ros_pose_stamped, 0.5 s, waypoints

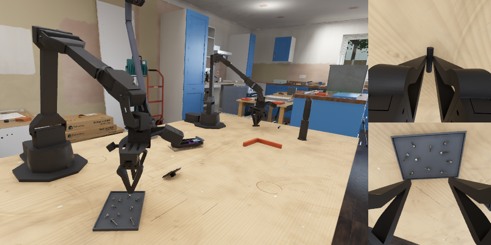R 447 -412 76, 0 -1 -100, -72 70 -1, 62. L 336 570 46, 0 0 -100, -77 64 0, 10. Camera 836 -689 337, -64 74 -23, 75 66 4
right_pose: {position: {x: 0.4467, y: -0.4119, z: 0.0762}, orientation: {x: 0.389, y: -0.921, z: 0.003, w: 0.000}}
right_gripper: {position: 0.0617}
left_pose: {position: {x: 0.3356, y: 0.5703, z: 0.0462}, orientation: {x: -0.427, y: 0.904, z: 0.001, w: 0.003}}
left_gripper: {position: 0.0096}

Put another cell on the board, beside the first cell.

right_pose: {position: {x: 0.4466, y: -0.4119, z: 0.0762}, orientation: {x: 0.389, y: -0.921, z: 0.002, w: 0.000}}
left_pose: {position: {x: 0.4007, y: 0.4866, z: 0.0739}, orientation: {x: -0.164, y: 0.986, z: 0.001, w: 0.018}}
left_gripper: {position: 0.0060}
